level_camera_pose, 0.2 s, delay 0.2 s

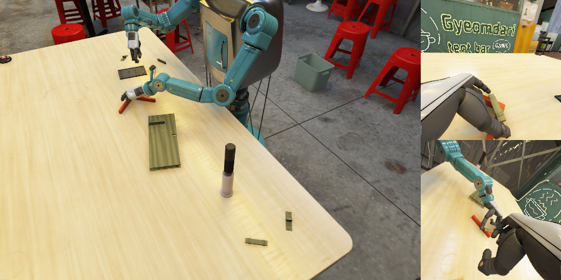R -353 700 1257, 7 100 -3, 0 -3 -100, 18, tips 17 24 107, 17 70 108, 6 44 74. L -376 804 1104, -38 71 60, 85 0 53, 57, tips 16 2 125, 15 -96 126, 6 -43 74. Base. Camera 833, 0 71 71, 100 -1 0
R412675564507600497500497400018t500500500i500500500m500500500 L406701526462571560585500553057t500500500i500500500m500500500 B500500500

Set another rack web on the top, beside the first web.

L406701526462571560585500553040t500488500i500512500
